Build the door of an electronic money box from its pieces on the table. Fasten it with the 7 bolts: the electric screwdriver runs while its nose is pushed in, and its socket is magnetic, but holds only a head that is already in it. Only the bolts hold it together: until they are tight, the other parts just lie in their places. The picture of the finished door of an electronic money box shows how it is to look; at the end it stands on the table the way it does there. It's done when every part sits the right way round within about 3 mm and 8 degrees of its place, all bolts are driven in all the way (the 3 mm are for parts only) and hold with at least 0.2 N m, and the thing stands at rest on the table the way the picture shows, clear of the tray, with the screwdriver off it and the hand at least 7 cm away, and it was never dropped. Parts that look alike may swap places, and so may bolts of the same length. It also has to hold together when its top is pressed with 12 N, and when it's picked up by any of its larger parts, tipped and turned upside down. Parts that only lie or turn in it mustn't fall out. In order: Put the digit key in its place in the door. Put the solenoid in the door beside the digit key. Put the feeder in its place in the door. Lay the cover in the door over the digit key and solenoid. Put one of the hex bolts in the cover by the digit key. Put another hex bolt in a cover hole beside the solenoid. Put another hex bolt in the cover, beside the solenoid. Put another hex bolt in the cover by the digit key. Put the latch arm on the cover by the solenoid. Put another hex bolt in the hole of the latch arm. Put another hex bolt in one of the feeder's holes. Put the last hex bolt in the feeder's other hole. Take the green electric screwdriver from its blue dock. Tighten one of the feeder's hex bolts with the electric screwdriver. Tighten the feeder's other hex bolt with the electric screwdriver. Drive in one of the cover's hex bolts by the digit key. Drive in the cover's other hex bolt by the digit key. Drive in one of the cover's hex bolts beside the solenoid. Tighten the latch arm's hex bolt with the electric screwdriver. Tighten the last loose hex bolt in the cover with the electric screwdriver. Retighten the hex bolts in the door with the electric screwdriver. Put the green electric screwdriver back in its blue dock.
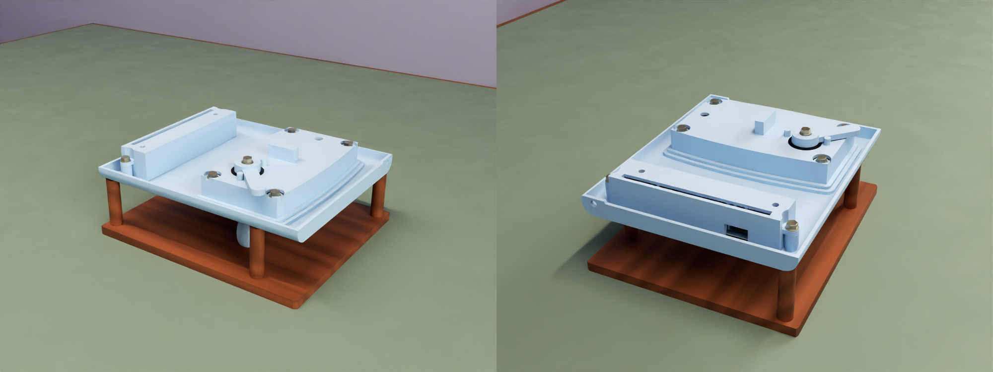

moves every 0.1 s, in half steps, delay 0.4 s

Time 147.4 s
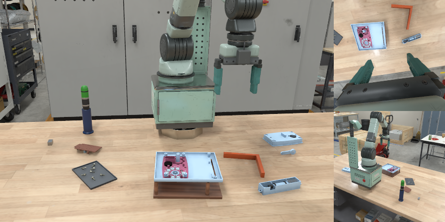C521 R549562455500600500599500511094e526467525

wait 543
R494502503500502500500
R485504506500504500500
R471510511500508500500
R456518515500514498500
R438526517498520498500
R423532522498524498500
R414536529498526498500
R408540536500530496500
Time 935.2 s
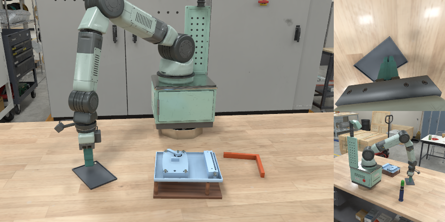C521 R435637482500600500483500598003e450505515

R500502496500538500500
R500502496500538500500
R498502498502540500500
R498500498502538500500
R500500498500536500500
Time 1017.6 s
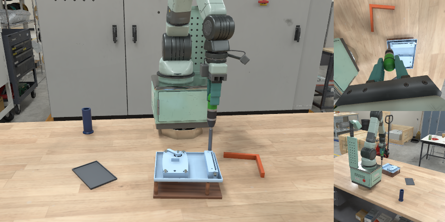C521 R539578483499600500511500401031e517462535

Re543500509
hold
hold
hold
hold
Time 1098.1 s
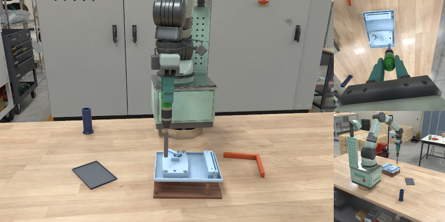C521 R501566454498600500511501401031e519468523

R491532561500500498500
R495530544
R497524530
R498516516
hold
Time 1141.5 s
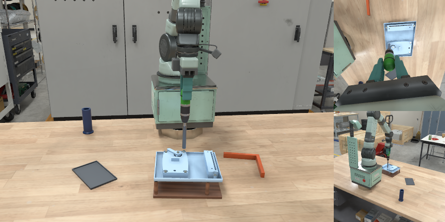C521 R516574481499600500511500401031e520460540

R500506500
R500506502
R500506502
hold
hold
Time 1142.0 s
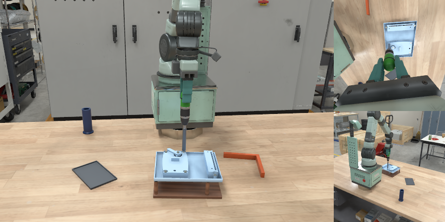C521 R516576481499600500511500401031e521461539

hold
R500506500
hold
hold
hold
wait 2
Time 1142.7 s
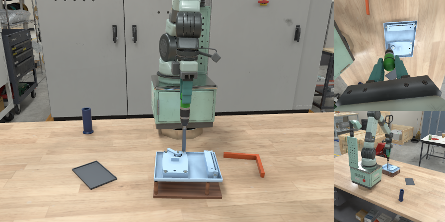C521 R516577481499600500511500401031e521461538

hold
R500504500
hold
hold
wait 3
Re492500497
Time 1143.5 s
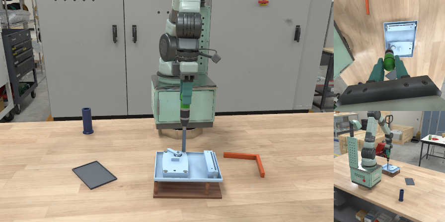C521 R516577481499600500511500401031e521461538

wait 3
R500504502
R500506502
hold
R500506500
hold
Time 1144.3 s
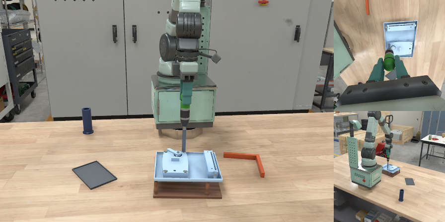C521 R516577481499600500511501401031e520461538

R500506500
hold
R500506500
hold
R500508500
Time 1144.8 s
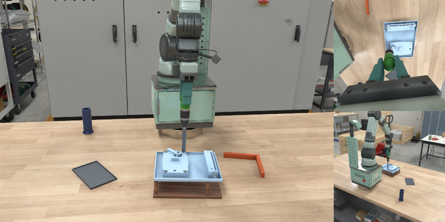C521 R516577481499600500511500401031e520461538

hold
hold
hold
hold
R500506502
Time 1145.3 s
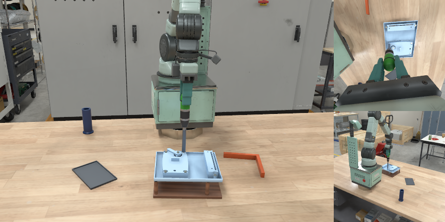C521 R516578481499600500512501401031e520461537

hold
R500508500
hold
R500506500
hold
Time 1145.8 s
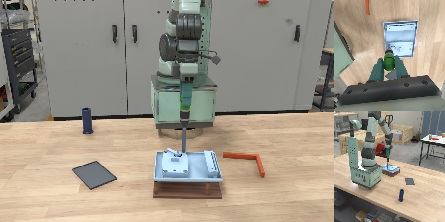C521 R516578481499600500512500401031e520461537

hold
hold
R500508500
hold
hold
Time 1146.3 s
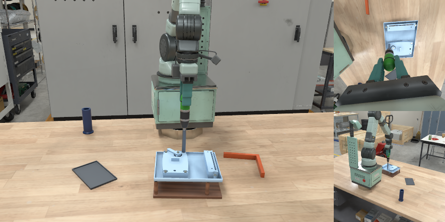C521 R516578481499600500511500401031e520461537

hold
hold
hold
R500508502
hold
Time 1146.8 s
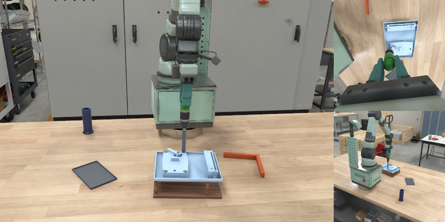C521 R516579481499600500511501401031e520461537

hold
hold
R500506500
hold
hold
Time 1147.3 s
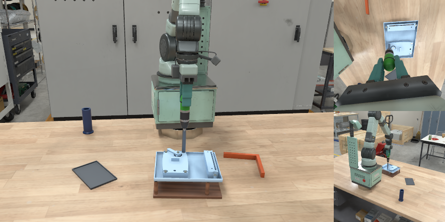C521 R516579481499600500512500401031e520461537

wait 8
R502474502
R502430504
R502426504
R500458502
hold
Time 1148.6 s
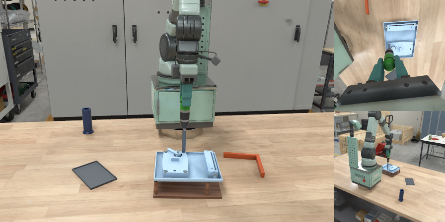C521 R516579481499600500511500401031e520461537

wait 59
R502500500
R510500499
R522502500
R534502502
R548506503
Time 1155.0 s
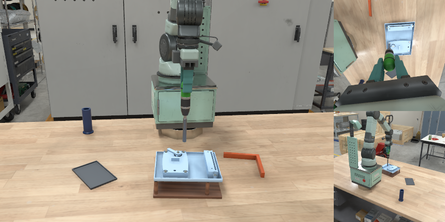C521 R517568481499600500511500401031e518459545

R564508505
R568510505
R560512505
R546516501500500500500
R532518501
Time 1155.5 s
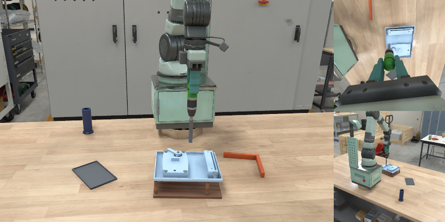C521 R525569482499600500511500401031e521459544

R518516502
R508510501
R504508498
hold
hold
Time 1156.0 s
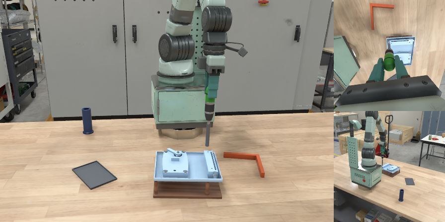C521 R537573482499600500511500401031e525460542

hold
hold
hold
hold
hold
hold
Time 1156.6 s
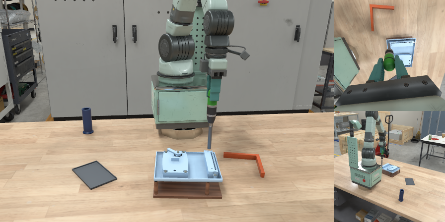C521 R538575482499600500511500401031e526461540

hold
hold
R500498500
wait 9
R502502502
R504506504
R502508504
R500508502
R500508500
R500508500
R500508500
R500508500
R500508500
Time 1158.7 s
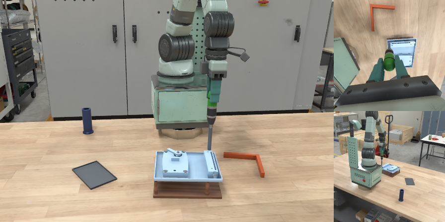C521 R538576483499600500511500401031e526461540

R500508500
hold
R500506500
hold
R500504500
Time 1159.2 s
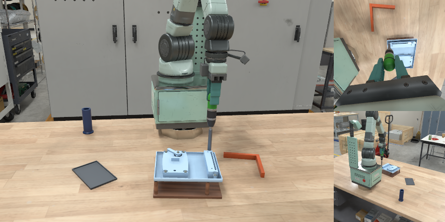C521 R538578483499600500511500401031e527462538

R500506500
hold
hold
hold
R500506500
hold
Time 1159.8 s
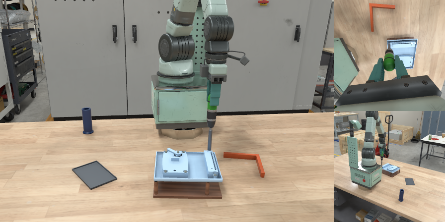C521 R539579483499600500511500401031e527462538

hold
hold
hold
hold
hold
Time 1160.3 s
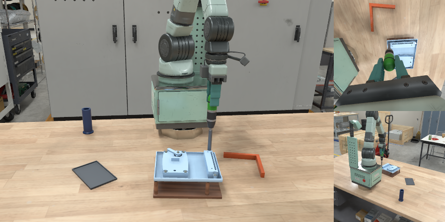C521 R539579483499600500511500401031e527462538

hold
hold
hold
hold
hold
R500480500
R502434502
R504420502
R502448500
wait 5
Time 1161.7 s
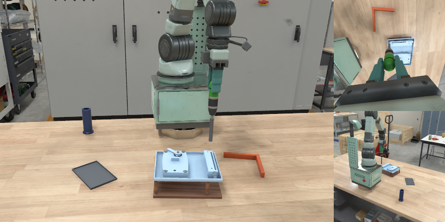C521 R539568483499600500511500401031e523459545

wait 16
R500498496
R497500488
R497502474
R499504456
R501506440
R499508421
R498508409
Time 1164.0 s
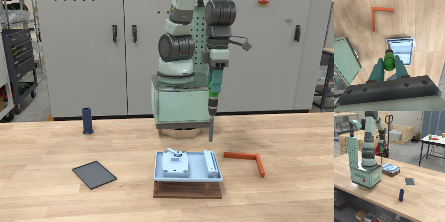C521 R539568482499600500511500401031e524459544

R498510407
R498512411
R498514425
R500514444
R499512458
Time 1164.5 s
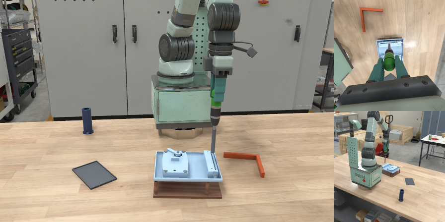C521 R538570461499600501511501401031e529467528

R499510472
R499508488
R500508496
hold
hold
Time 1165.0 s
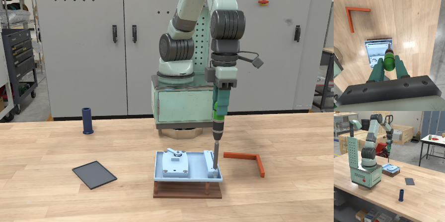C521 R538574447499600500511500401031e531473517

hold
hold
hold
hold
hold
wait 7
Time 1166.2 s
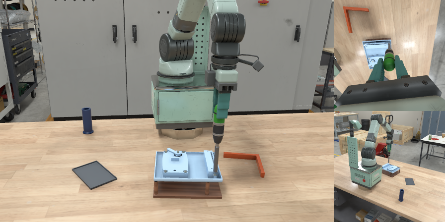C521 R538575446499600500511500401031e532475516

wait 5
R500502502
R500506504
R500508502
R500510500
R500510500
R500510502
R500510502
R500510500
R500510500
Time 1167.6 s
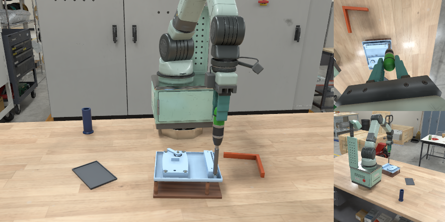C521 R538577447499600500511500401031e532475515

R500508500
hold
R500506500
R500508500
hold
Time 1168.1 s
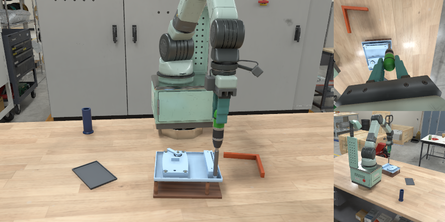C521 R538579447499600500511500401031e532476514

hold
R498508500
hold
hold
R500508500
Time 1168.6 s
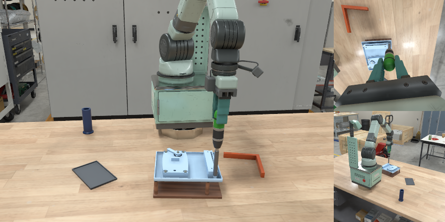C521 R538579447499600500513500401031e532476514

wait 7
Re514504500
hold
hold
hold
R500504500
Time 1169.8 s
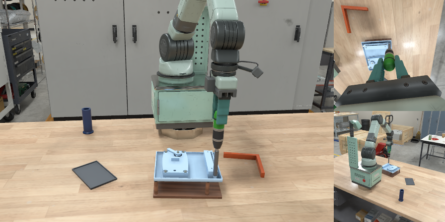C521 R538580447499600500511501401031e532476514

R502468500
R504422500
R504422500
R502460500
R500492500
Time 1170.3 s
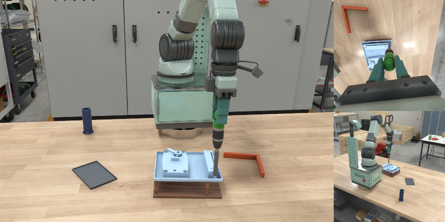C521 R538579447499600501511501401031e534476514

hold
hold
hold
hold
hold
hold
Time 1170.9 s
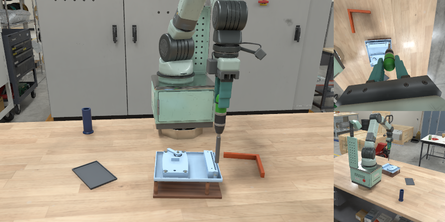C521 R539568447499600500511500401031e533472519

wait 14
R494500499
R486502502
R473504505
R463504508
R449506508
R437510509
R433512509
R441514508
R455514505
